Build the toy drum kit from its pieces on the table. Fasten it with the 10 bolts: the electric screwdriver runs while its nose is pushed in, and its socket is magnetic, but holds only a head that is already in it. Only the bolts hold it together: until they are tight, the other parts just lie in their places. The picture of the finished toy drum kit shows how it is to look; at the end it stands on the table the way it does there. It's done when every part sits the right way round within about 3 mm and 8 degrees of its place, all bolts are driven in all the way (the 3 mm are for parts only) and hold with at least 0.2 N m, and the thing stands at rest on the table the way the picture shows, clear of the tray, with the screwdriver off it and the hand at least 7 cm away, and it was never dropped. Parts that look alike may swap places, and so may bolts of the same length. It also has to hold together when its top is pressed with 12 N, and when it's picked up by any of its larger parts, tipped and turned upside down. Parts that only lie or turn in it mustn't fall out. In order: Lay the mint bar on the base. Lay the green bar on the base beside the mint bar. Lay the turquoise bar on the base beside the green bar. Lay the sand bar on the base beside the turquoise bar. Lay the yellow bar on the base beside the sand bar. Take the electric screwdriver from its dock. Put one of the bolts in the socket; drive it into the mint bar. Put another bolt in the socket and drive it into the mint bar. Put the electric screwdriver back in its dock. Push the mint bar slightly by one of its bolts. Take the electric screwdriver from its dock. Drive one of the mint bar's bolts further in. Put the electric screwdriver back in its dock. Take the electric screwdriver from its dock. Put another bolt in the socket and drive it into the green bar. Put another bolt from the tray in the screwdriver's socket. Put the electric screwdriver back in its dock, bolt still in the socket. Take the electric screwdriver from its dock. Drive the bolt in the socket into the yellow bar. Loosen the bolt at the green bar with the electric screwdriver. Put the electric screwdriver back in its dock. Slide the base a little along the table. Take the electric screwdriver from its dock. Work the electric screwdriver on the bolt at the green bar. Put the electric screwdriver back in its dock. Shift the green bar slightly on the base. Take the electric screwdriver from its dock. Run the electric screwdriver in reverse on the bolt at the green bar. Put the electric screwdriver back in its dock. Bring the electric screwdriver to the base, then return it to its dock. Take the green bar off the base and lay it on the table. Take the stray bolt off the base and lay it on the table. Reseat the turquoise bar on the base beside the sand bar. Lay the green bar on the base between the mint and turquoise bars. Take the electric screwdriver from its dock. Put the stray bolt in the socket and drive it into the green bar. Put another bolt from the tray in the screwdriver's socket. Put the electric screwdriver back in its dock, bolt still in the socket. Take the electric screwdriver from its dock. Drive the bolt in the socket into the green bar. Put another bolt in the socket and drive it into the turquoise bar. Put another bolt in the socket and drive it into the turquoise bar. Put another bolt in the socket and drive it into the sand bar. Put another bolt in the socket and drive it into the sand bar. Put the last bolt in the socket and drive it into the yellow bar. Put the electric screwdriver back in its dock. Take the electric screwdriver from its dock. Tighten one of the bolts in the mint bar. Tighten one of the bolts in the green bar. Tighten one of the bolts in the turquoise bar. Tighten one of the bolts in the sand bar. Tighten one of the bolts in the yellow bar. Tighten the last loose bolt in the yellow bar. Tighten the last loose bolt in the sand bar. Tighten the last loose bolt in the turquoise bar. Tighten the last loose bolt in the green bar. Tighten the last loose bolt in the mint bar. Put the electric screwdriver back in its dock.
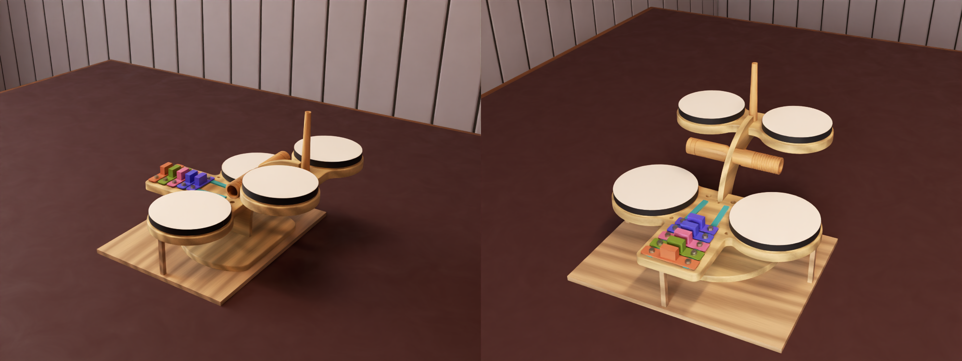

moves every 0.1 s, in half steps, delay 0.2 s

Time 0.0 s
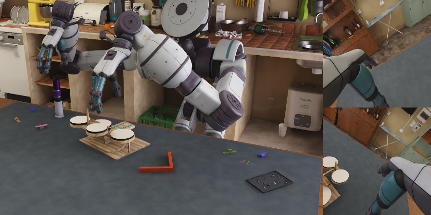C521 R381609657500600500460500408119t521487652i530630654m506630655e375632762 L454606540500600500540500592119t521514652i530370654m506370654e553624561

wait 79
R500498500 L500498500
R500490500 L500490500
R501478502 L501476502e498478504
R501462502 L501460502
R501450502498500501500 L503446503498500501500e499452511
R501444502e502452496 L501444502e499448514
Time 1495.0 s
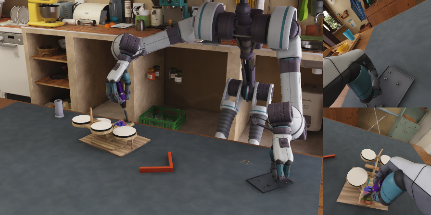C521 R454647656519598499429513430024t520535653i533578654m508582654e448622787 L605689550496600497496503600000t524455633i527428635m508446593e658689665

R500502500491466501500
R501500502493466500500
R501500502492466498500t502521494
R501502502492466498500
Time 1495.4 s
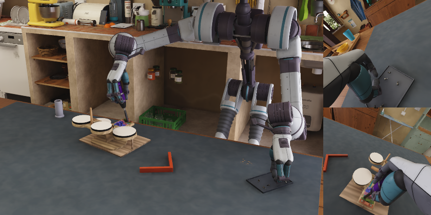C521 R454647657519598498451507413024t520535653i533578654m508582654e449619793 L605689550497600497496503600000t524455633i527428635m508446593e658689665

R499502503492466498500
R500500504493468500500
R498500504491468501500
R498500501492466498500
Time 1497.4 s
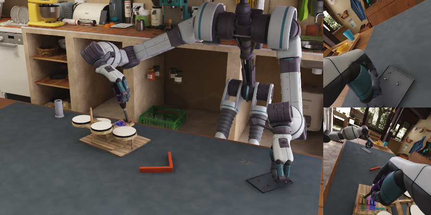C521 R453648658524597495566480427024t521535653i533577654m508582654e451632778 L605689550497600497496503600000t524455633i527428635m508446593e658689665

R499500498493468500500t500521494
R499500498496478500500
R500500500
hold
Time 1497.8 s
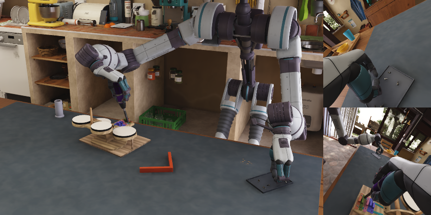C521 R453648658525597496580477444024t521535653i534577654m509582654e451634770 L605689550497600497496503600000t524455633i527428635m508446593e658689665

hold
Rt501521494
hold
Re518538479
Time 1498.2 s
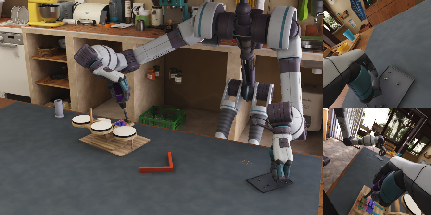C521 R453648658525597496580477445024t521535653i534577654m509582654e451634770 L605689550497600497496503600000t524455633i527428635m508446593e658689665

hold
hold
hold
hold
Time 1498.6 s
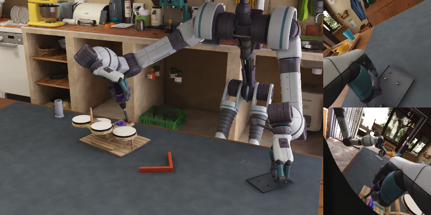C521 R453648658525597496580477444024t521535653i534577654m509582654e453639767 L605689550497600497496503600000t524455633i527428635m508446593e658689665

hold
hold
hold
hold
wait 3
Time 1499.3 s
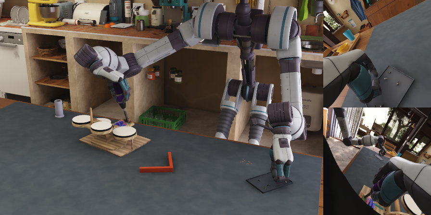C521 R453648658525597496580477444024t521535653i534577654m509582654e453639767 L605689550497600497496503600000t524455633i527428635m508446593e658689665

hold
hold
hold
hold
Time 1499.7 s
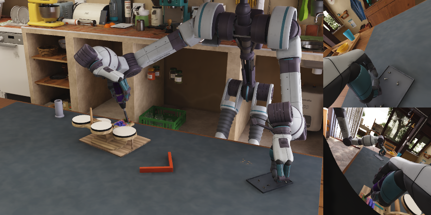C521 R453648658525597496580477444024t521535653i534577654m509582654e453639767 L605689550497600497496503600000t524455633i527428635m508446593e658689665

R500500500501502502500
R500498500503508501500
R501496502
R499496503497494499500
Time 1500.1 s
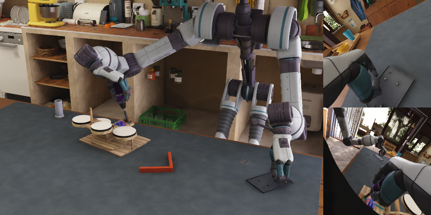C521 R453648658525597497579478443024t521535653i534577654m509582654e453639768 L605689550497600497496503600000t524455633i527428635m508446593e658689665

R498494501497494499500
R498494501503506501500
R500492500
R499492503498496501500
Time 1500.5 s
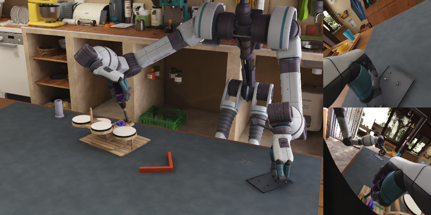C521 R453648658525597496579477443024t521535653i534577654m509582654e453639768 L605689550497600497496503600000t524455633i527428635m508446593e658689665

R500494500m500488495
R499498498502504499500
hold
R498496501498498501500
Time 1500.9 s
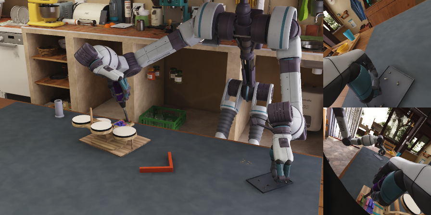C521 R453647658525597497578478442024t521535653i534577654m509582654e453638768 L605689550497600497496503600000t524455633i527428635m508446593e658689665

hold
R500498500500504500500
R501498502502508499500
R499498503500502500500t502521494
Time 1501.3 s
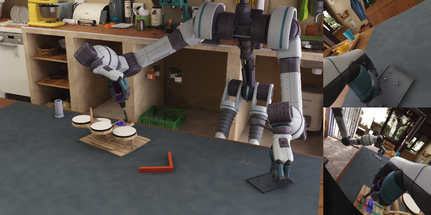C521 R452647658525597496579478443024t521535653i534577654m509582654e453638768 L605689550497600497496503600000t524455633i527428635m508446593e658689665

R501498502500496500500
hold
R500498500
hold
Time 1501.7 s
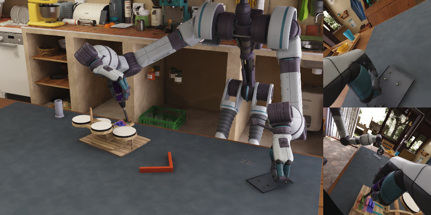C521 R453647658525597497578478442025t521535653i534577654m509582654e453638768 L605689550497600497496503600000t524455633i527428635m508446593e658689665

hold
hold
hold
hold
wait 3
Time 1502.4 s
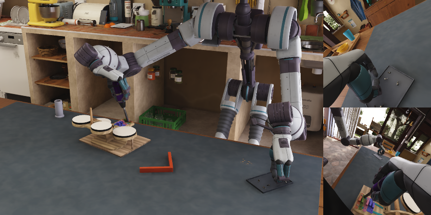C521 R452647658525597497578478442025t521535653i534577654m509582654e453638768 L605689550497600497496503600000t524455633i527428635m508446593e658689665

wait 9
R501494497501508502500
R501492497504518502500
R501488497508530502500
R502486499510540501500
R501484497513548502500
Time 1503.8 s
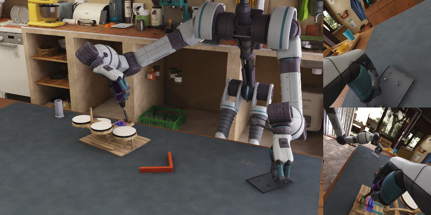C521 R452646657524597497571481432025t521535653i534577654m509582654e453637772 L605689550497600497496503600000t524455633i527428635m508446593e658689665

R501484497513552502500
R501486497512554500500
R502490499510554501500
R502492499510554501500
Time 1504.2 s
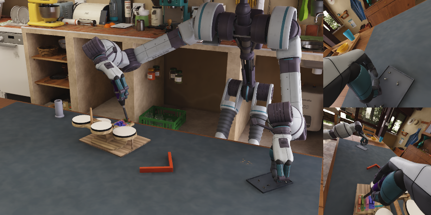C521 R452643657522597499542489410024t521535653i534577654m509582654e452633781 L605689550497600497496503600000t524455633i527428635m508446593e658689665

R502494499510556501500
R502494499512556500500
R502494499513556502500
R501496497513554502500
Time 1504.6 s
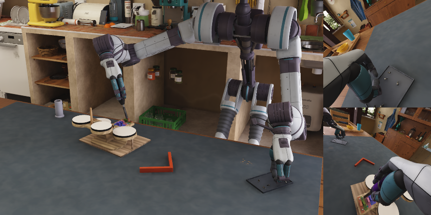C521 R452643657522598499503498400024t521535653i534577654m509582654e451628789 L605689550497600497496503600000t524455633i527428635m508446593e658689665

R501498497510552501500
R501498497510554501500
R502498499513556502500
R502496499513554502500
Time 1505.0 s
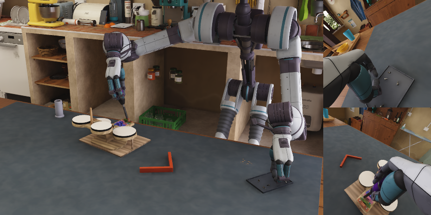C521 R452643656521598499465506407024t521535653i534577654m509582654e450624790 L605689550497600497496503600000t524455633i527428635m508446593e658689665

R501496497513552502500
R500498496513552502500
R500500496513554502500
R501498497513552502500
